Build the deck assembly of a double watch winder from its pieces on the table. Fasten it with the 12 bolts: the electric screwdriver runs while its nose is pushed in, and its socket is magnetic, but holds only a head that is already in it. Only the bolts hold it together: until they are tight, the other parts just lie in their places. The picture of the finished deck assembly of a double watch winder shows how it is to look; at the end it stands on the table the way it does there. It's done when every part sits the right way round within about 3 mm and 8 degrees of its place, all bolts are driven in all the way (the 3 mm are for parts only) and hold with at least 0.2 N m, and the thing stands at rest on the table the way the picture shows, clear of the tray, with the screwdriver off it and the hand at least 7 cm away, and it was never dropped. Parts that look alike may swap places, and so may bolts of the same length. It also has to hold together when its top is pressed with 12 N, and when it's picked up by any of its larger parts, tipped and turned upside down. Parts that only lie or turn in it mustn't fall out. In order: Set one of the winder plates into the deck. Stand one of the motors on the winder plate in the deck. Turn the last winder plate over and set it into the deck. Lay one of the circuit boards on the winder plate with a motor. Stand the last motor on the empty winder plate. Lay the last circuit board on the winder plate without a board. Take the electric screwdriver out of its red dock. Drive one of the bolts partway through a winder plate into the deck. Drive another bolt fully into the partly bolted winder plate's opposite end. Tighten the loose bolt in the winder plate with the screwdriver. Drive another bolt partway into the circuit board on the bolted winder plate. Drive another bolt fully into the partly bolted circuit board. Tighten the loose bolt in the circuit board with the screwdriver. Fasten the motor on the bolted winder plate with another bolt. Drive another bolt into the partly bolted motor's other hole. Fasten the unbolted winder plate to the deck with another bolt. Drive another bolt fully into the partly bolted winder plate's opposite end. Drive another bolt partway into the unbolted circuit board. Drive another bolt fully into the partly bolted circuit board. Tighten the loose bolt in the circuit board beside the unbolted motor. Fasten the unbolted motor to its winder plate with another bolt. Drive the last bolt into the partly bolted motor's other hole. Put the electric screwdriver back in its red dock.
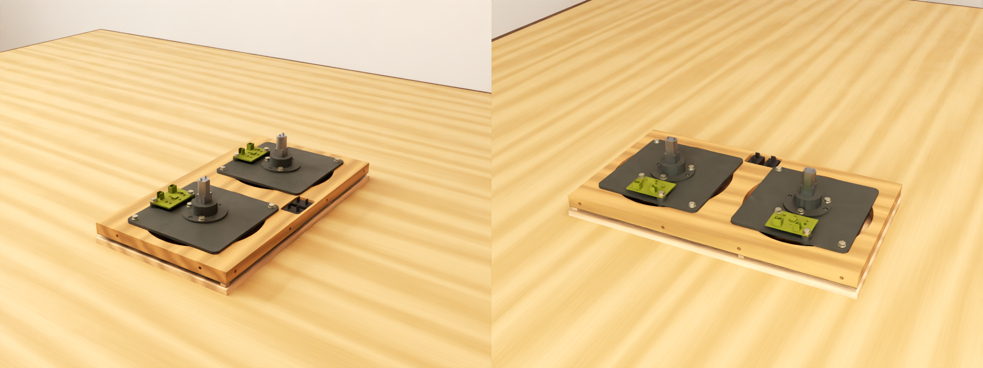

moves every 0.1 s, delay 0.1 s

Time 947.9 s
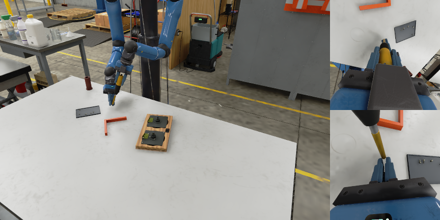C534 R415693549512566426415468457008e412629668 L431652546463592488407463508031e498624614

R498506500
R498505500
R498503500
hold
hold
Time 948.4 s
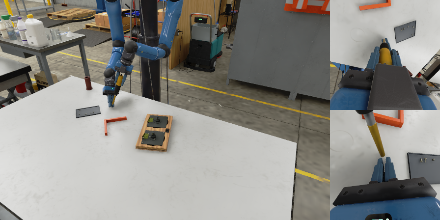C534 R414696549512567426415468457008e413629668 L432652546463592489407464508031e498624614

hold
hold
hold
hold
hold
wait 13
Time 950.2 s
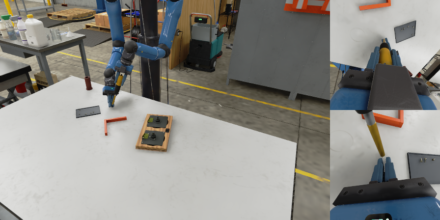C534 R414696549512567426415468457008e413629668 L432652546463592488407464508031e498624614

hold
hold
hold
hold
hold
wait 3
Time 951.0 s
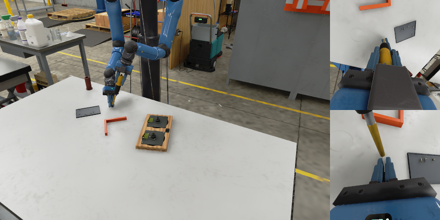C534 R414696549512567426415468457008e413629668 L432652546463592488407464508031e498624614

hold
hold
hold
hold
hold
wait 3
